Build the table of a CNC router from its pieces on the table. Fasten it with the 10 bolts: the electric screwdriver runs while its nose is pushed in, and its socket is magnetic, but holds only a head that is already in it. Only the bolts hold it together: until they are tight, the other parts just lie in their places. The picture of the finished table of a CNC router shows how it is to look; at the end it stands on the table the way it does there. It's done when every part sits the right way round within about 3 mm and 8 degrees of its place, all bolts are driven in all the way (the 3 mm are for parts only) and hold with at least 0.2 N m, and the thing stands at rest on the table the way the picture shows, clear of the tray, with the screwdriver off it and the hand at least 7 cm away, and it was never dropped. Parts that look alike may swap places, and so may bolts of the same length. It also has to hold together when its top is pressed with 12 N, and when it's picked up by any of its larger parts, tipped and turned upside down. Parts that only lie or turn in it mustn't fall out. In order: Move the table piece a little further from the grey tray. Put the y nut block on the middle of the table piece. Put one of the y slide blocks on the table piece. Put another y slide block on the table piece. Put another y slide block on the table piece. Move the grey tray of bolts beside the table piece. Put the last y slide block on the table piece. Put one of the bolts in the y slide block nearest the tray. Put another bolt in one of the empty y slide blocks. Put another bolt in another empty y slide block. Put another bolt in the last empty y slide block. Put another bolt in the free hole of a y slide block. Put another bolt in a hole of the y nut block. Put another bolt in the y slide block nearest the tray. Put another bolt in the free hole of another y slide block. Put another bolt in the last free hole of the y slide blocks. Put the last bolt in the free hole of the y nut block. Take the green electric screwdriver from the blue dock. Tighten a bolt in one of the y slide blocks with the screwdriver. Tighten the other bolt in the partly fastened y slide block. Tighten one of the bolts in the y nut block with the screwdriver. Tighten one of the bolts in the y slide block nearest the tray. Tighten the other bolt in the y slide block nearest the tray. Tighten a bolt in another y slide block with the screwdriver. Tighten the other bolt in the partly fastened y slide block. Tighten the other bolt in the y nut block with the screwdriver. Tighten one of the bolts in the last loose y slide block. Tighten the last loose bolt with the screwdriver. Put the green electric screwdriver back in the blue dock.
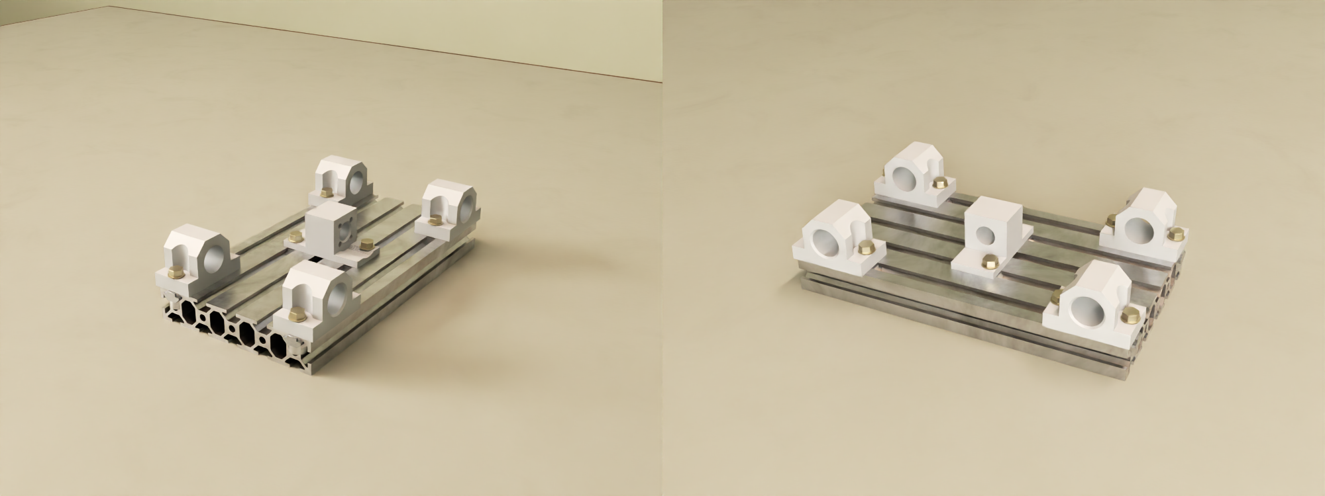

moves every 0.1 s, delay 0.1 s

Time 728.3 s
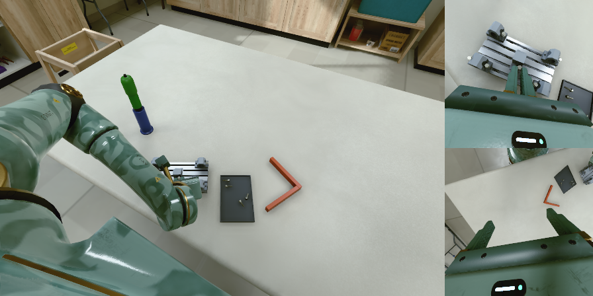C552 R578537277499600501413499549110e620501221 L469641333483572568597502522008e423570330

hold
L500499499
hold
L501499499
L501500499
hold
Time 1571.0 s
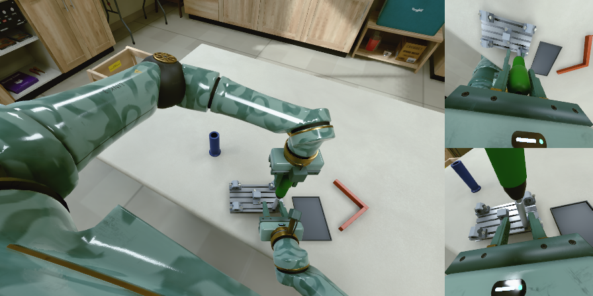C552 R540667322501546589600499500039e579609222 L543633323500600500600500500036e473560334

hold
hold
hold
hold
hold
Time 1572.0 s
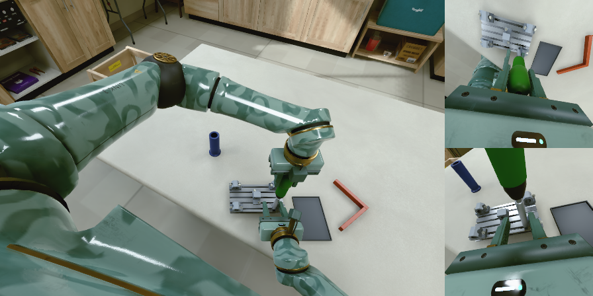C552 R540667322501546589600499500039e579609222 L543633323500600500600500500036e473560334

hold
hold
L500502500
L500496500
L500489500
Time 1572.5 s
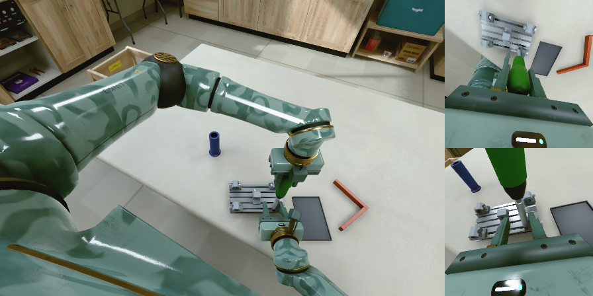C552 R540667322501546589600499500039e579609222 L543633323500600500600500500036e473560334

L499483500
L500476500
L500475500
L499477500
L500477502
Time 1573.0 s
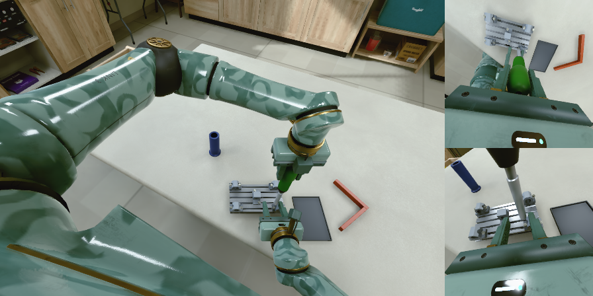C552 R540667322501546589600499500039e579609221 L542621323500600500600500500036e472553336

L502477503
L508483511
L515491522
L517497527
L517497528501500499500
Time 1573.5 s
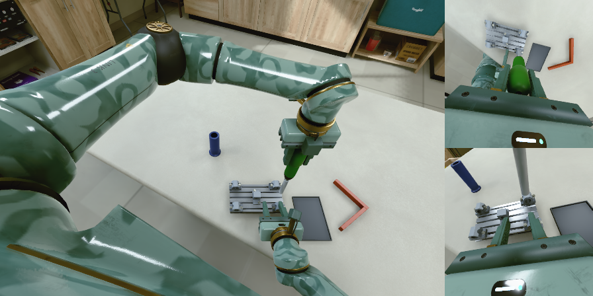C552 R540667322501546589600499500039e579609221 L547615330499600499600501500036e474549336

L517499528
L517503528
L512513520
L505523510
L501523503
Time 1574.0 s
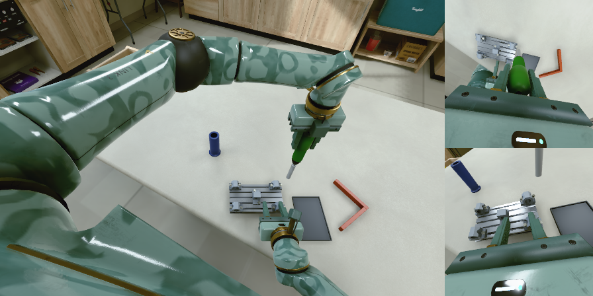C552 R540667322501546589600499500039e578609221 L555620343500600500600500500036e484551331

L499518501
L499510499
L500503499
hold
hold
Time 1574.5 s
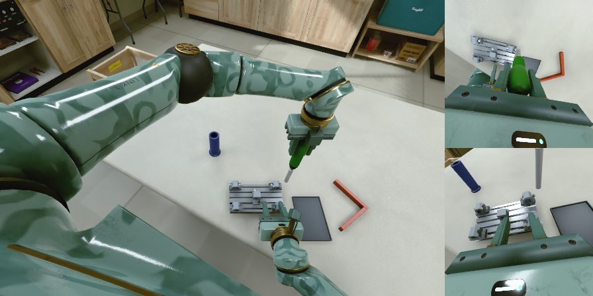C552 R540667322501546589600499500039e579609221 L555626343500600500600500500036e484554330

hold
hold
hold
hold
hold
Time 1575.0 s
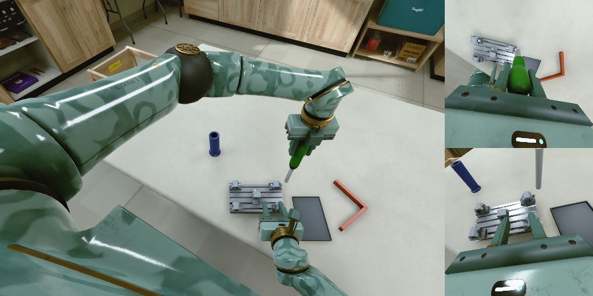C552 R540667322501546589600499500039e579609221 L555626343500600500600500500036e484554330

hold
hold
hold
hold
hold
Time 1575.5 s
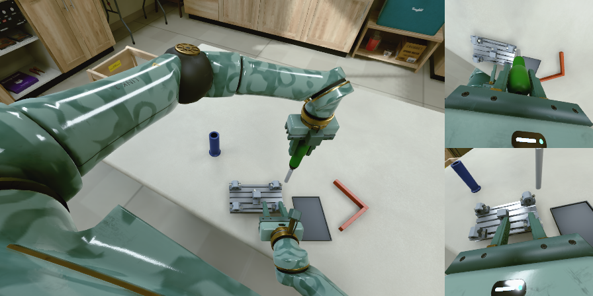C552 R540667322501546589600499500039e579609221 L555626343500600500600500500036e484554330

hold
hold
hold
hold
hold
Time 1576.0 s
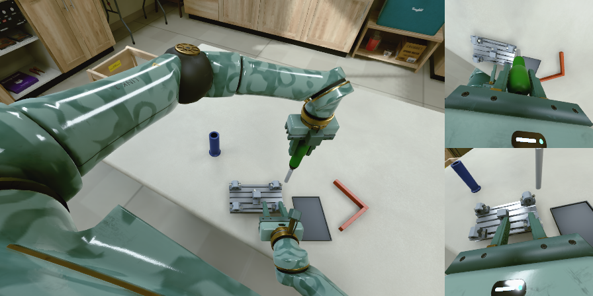C552 R540667322501546589600499500039e579609221 L555626343500600500600500500036e484554330

hold
hold
hold
hold
hold
hold
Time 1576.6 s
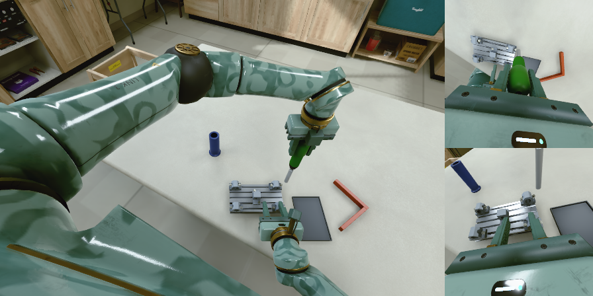C552 R540667322501546589600499500039e579609221 L555626343500600500600500500036e484554330

hold
hold
hold
hold
hold
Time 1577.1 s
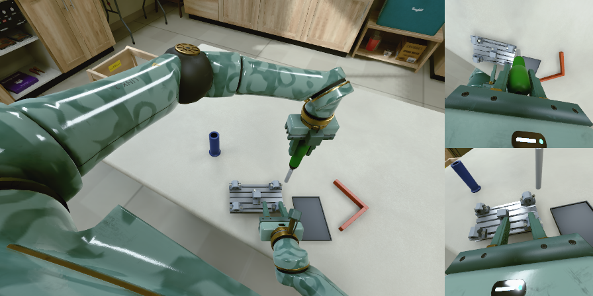C552 R540667322501546589600499500039e579609221 L555626343500600500600500500036e484554330

hold
hold
hold
hold
hold
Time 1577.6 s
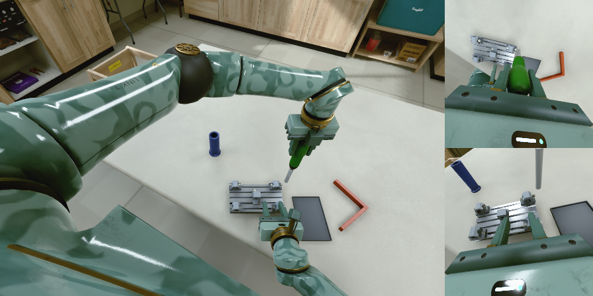C552 R540667322501546589600499500039e579609221 L555626343500600500600500500036e484554330

hold
hold
hold
hold
hold
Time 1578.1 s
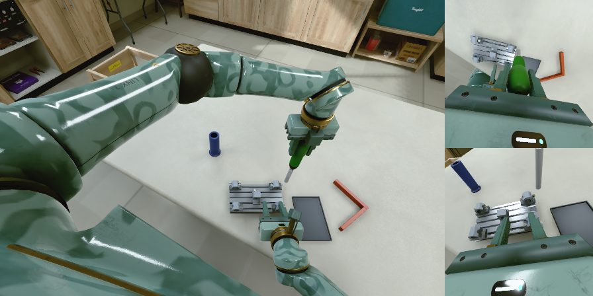C552 R540667322501546589600499500039e579609221 L555626343500600500600500500036e484554330

hold
hold
hold
hold
R500496501
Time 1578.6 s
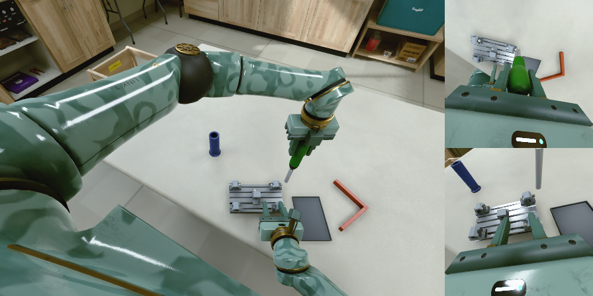C552 R540667322501546589600499500039e579609221 L555626343500600500600500500036e484554330

R500491503
R501491514 L500498500
R501496527
R500499534
R500499534
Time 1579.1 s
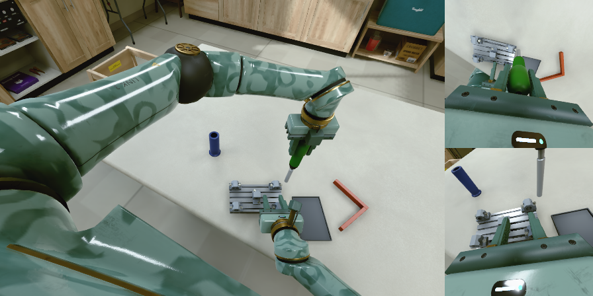C552 R540664331501546589600499500039e576607230 L555625343500600500600500500036e484554330

R500501527
R501505519
R501507510
R500507502
R499504498
